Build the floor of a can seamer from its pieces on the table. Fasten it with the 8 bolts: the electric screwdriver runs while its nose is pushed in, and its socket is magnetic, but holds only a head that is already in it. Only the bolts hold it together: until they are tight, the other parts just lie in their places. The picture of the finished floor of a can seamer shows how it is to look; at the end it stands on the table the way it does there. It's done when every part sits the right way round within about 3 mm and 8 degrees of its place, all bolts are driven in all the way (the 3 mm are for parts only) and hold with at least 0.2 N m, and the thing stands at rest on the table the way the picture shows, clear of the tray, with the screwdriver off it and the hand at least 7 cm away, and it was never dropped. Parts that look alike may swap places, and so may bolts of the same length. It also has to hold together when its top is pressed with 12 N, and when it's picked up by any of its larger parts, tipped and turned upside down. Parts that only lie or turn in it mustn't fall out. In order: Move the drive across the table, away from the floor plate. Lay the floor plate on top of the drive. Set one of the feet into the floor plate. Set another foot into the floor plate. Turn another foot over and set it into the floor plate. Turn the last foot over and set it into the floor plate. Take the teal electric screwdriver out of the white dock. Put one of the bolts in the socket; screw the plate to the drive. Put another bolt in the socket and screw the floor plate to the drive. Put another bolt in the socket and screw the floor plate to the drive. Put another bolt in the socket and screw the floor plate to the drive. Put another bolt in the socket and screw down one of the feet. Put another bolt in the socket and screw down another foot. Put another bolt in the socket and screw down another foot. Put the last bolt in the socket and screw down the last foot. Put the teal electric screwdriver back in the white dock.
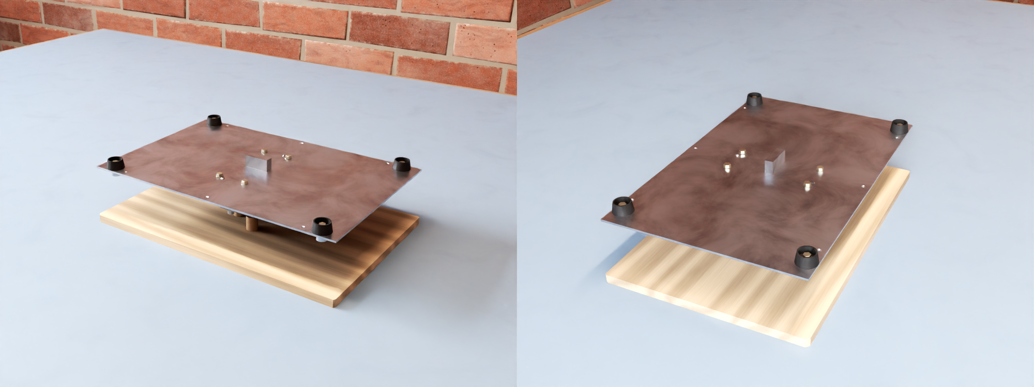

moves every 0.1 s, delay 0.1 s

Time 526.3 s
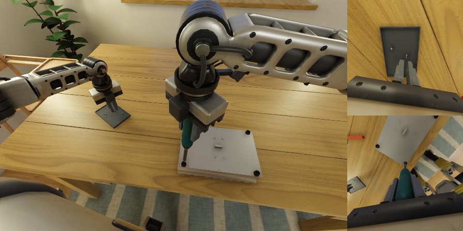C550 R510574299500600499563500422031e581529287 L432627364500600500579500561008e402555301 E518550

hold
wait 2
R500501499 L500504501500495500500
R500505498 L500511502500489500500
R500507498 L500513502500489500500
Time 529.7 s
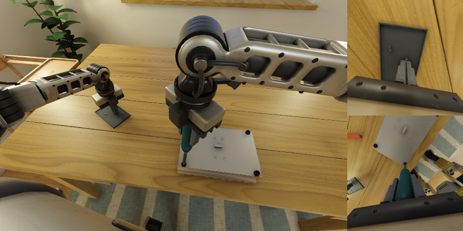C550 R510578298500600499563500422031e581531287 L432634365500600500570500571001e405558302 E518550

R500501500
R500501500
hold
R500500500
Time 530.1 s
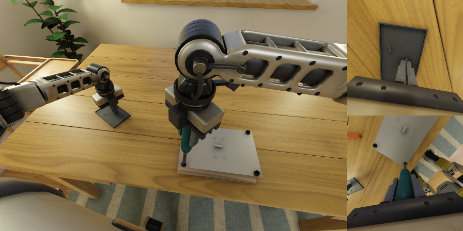C550 R510579298500600499563500422031e581531287 L432634365500600500570500571001e405558302 E518550

hold
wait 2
Re499495501
hold
hold
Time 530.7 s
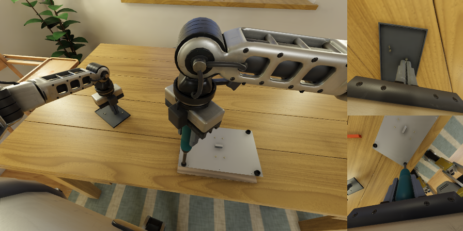C550 R510578298500600499563499422031e581529287 L432632365500600500570500571001e404557301 E518550

hold
hold
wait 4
R501500499
hold
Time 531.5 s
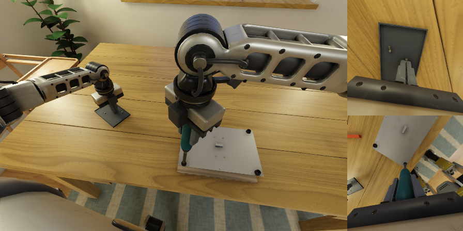C550 R510578298500600499563500422031e581529287 L432632365500600500570500571001e404557301 E518550

R500500500
R500500500
R500501500
R500501500
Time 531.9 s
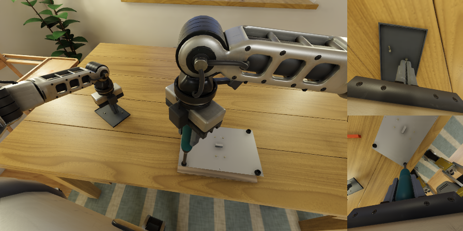C550 R510578298500600499563500422031e581529287 L432632365500600500570500571001e404557301 E518550

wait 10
R499500501
R499500502
R499500502
R499500502
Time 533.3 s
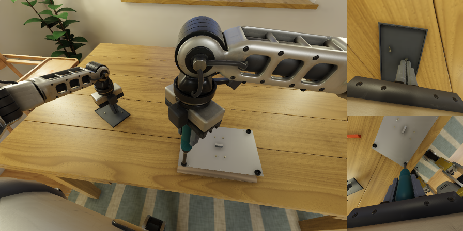C550 R510578299500600499563499422031e581529287 L432632365500600500570500571001e404557301 E518550

R500500501
R500500499501500500500
R500500498
hold
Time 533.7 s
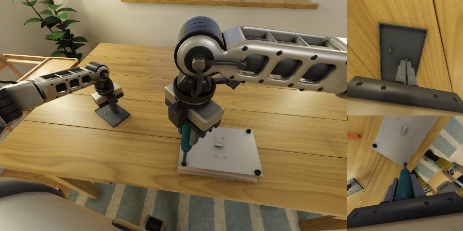C550 R510578299500600500563500422031e580529287 L432632365500600500570500571001e404557301 E518550

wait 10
R500501500
R500502500
R500503500
R500504500
hold
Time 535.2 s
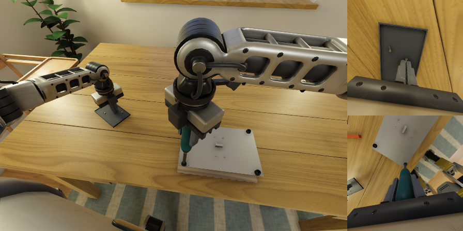C550 R510579298500600500563500422031e581529287 L432632365500600500570500571001e404557302 E518550

R500503500
hold
hold
R500503500
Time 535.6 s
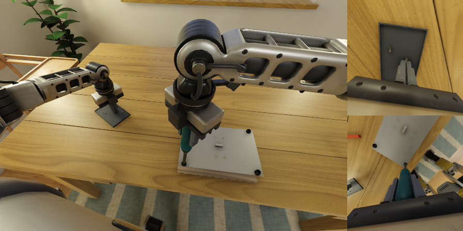C550 R510579299500600500563500422031e581529287 L432632365500600500570500571001e404557302 E518550

hold
R500503500
hold
R500503500
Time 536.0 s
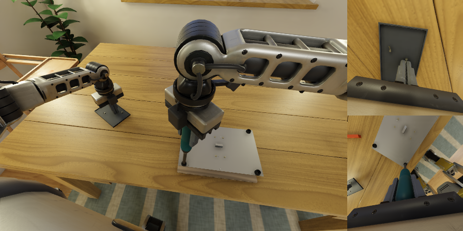C550 R510579299500600500563500422031e581529287 L432632365500600500570500571001e404557302 E518550

hold
R500504500
hold
hold
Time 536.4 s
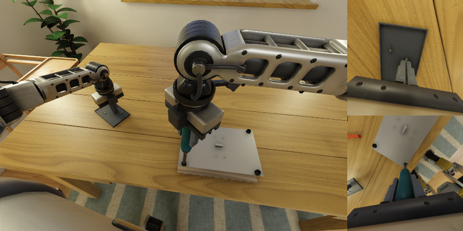C550 R510579299500600500563500422031e581529287 L432632365500600500570500571001e404557302 E518550

hold
hold
R500504500
hold
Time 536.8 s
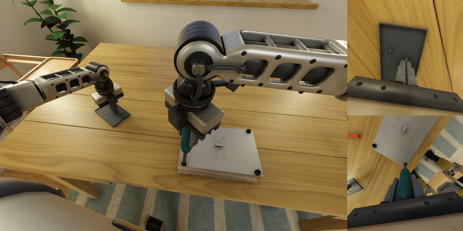C550 R510580299500600500563500422031e580530287 L432632365500600500570500571001e404557302 E518550

hold
hold
hold
R500504500
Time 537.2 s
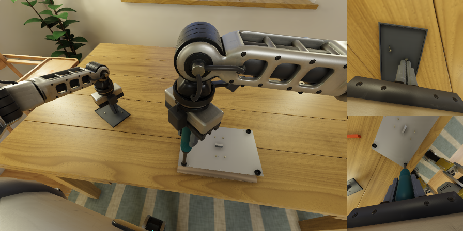C550 R510580299500600500563500422031e580530287 L432632365500600500570500571001e404557302 E518550

hold
hold
hold
R500504500
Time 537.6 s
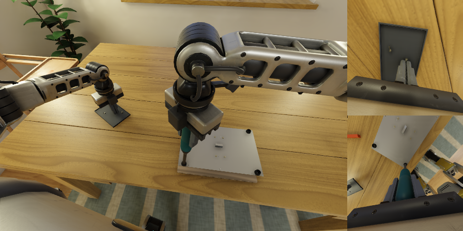C550 R510580299500600500563500422031e580530287 L432632365500600500570500571001e404557302 E518550

hold
hold
hold
R500504500
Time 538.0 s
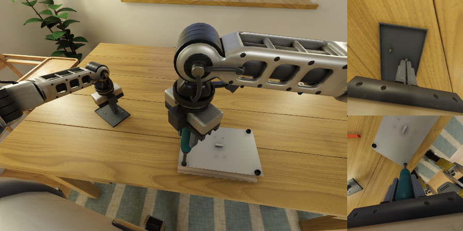C550 R510580299500600500563500422031e580530287 L432632365500600500570500571001e404557302 E518550

hold
hold
R500504500
hold
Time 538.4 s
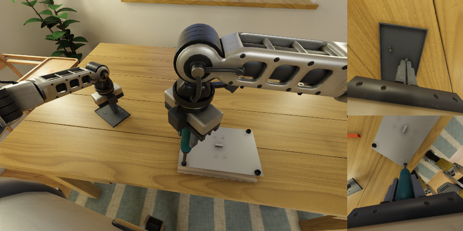C550 R510580299500600500563500422031e580530287 L432632365500600500570500571001e404557302 E518550

hold
hold
hold
hold
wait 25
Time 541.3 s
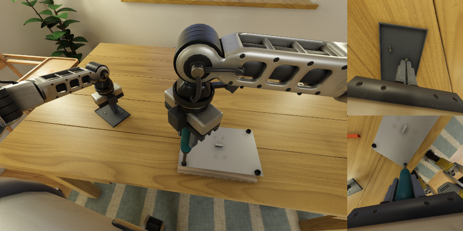C550 R510580299500600500563500422031e580530287 L432632365500600500570500571001e404557302 E518550

hold
hold
hold
hold
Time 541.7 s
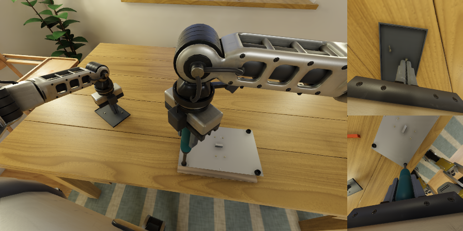C550 R510580299500600500563500422031e580530287 L432632365500600500570500571001e404557302 E518550

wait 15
R500502500 L501493500
R500499500 L502483499
R500496500 L506479497499509497500
R500494501 L512482495498522492500
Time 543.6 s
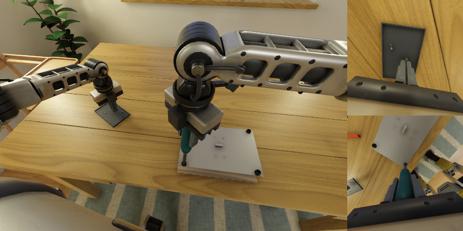C550 R510579298500600500563500422031e580529287 L434626364502600500574499567001e403555301 E518550

R500490501500499501500 L516487493499532489500
R500487500501498502500 L519490490501536487500
R499485501501496503500 L521492488503537486500
R498481503501494504500 L521491488504538485500
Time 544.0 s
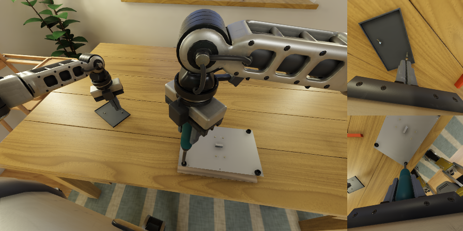C550 R509575299498600500565502424031e581527287 L442621360519598496596483522001e400553299 E518550

R498481510502492506500 L521492488506538484500
R499485518503490508500 L521492489508537484500
R498490524504490508500 L521492490510536484500
R498494529504490508500 L521493491511535483500
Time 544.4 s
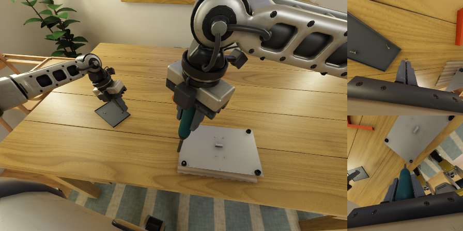C550 R509568306487599503574512434031e584527285 L451618356537592491586462466001e398554297 E518550

R496496532504490507500 L521492491513534482500
R497497533504491507500 L521492490515534482500
R497496532505491507500 L520491489517533482500
R499497532505490508500 L520490490518532482500
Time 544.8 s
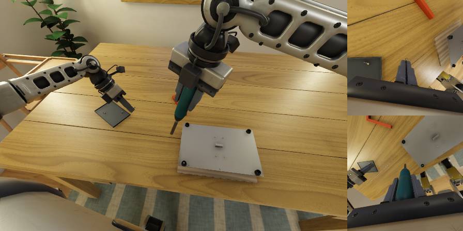C550 R507567320476597506581524446031e584529286 L460614351555582487546457422001e397556295 E518550

R498496531505490507500 L520490491520530481500
R499496531505491507500 L520490490521529481500
R497499526505492506500 L520491489522528480500
R496504519505493506500 L520492490523527480500
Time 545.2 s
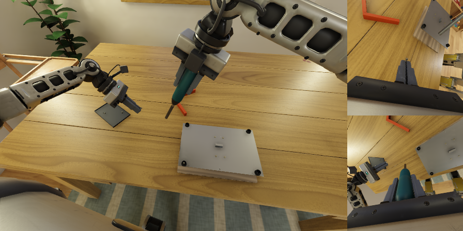C550 R506566333465593508585535460031e582532286 L469609347570569483497480402001e398559293 E518550

R495506510505495505500 L527495489518520485500
R495506506503496503500 L536499487510510492500
R496504502 L536501488504503497500
L527502491
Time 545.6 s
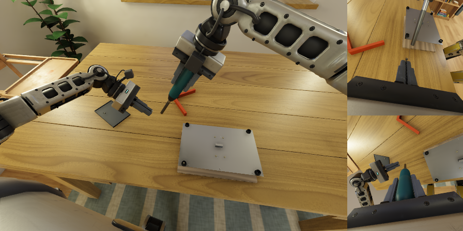C550 R504569336460591510585541467031e581535286 L483608342576562481477500403001e401564293 E518550

R500500499501500501500 L515501495
hold
L501500500
hold
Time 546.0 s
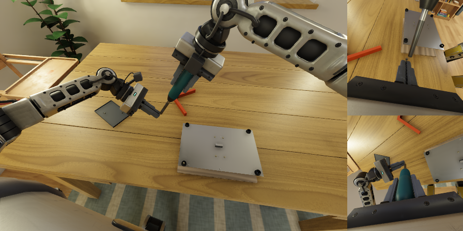C550 R504569336459591510585542467031e582535286 L487609341577562481477500403001e402565294 E518550

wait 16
R499499501502496499500
R500500504505490499500
R501501506509479498500
R500500504514468496500
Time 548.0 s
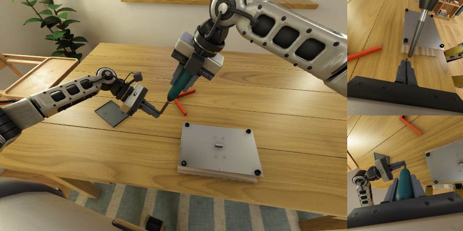C550 R504570337459591510588542479031e581535286 L487609341577562482477500403001e402565294 E518550

R499499501516465496500
R498501500513472497500
R499502499509482498500
R499501500504492499500
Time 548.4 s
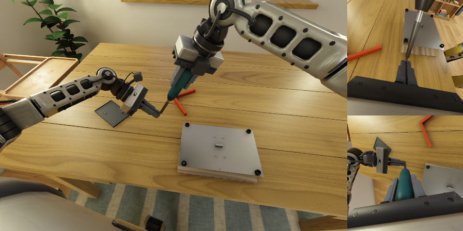C550 R504570338459591510589537528031e580535287 L487609341577562482477500403001e402565294 E518550

hold
hold
hold
hold
hold
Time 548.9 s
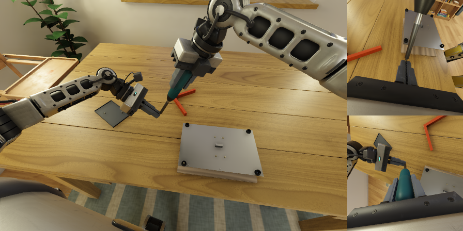C550 R503571338460591510588536532031e580535287 L487609341577562481477500403001e402565294 E518550

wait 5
R500500500
R499501500
R499502500
R499501499500501500500
R500501500497507501500 L500499500
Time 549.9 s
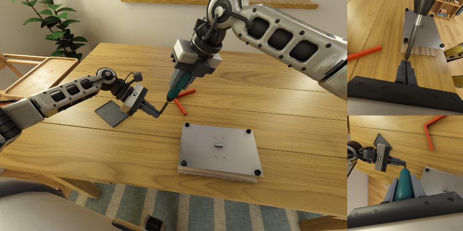C550 R503571337460591511588536531031e580536287 L486609341576562481477500403001e402565294 E518550

R502501500494513502500
R501501499493516502500
R500501497493517502500
R498499499492517501500
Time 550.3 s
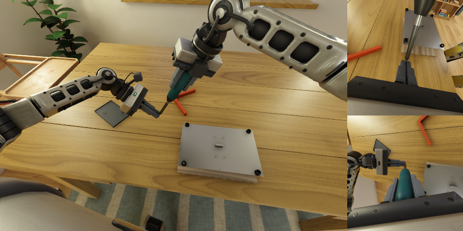C550 R503571337459591511591540507031e581536286 L487609341576562481477499403001e402565294 E518550

R498499500492516502500
R499499502492516502500
R501500502492516503500
R501499501492517502500
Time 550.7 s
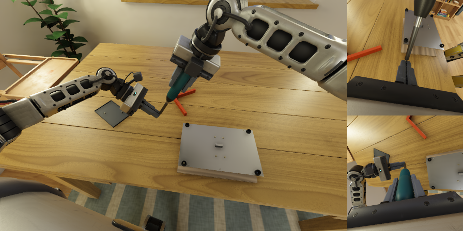C550 R503571338459591510589542480031e580536287 L486609341576562482477500403001e402565294 E518550

R502500499493517502500
R501500499493517502500
R500500499492518502500
R500500499488527503500
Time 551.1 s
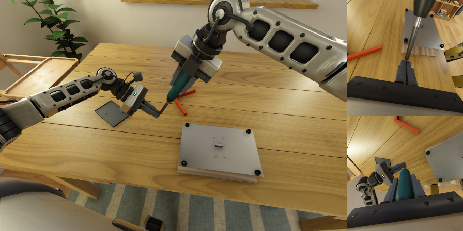C550 R503572338459591510580541456031e580536286 L487609341576562481477500403001e402565294 E518550

R499499498484537504500
R500499500481541505500
R499499499481542505500
R501500499481542506500
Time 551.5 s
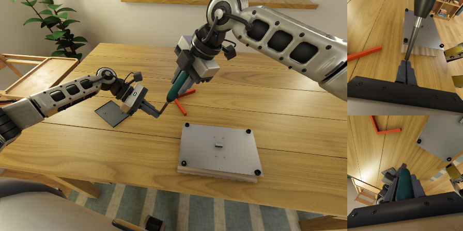C550 R503572337460591511534526409031e580536287 L487609341576562481477500403001e402565294 E518550

R501500499481542506500
R500499500485531504500
R499499499496509501500
R500500499503495500500
